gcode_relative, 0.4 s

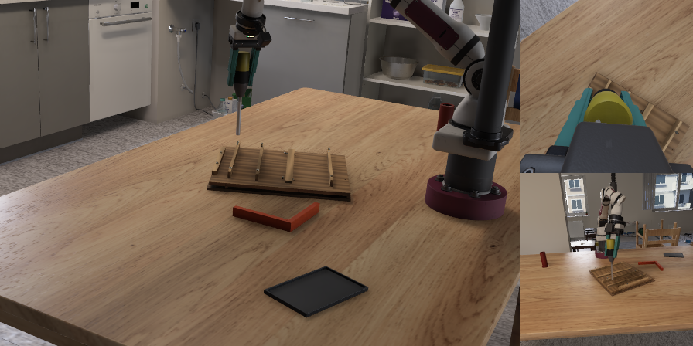R 570 29 196, 23 -19 -96, -64 -77 0, 38. Camera -309 1556 567, 44 -84 -32, -87 -49 6

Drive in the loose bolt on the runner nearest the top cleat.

G91 G1 X-1.6 Y1.9 Z-8.6 A0.0 B0.0 C0.0 S27.6
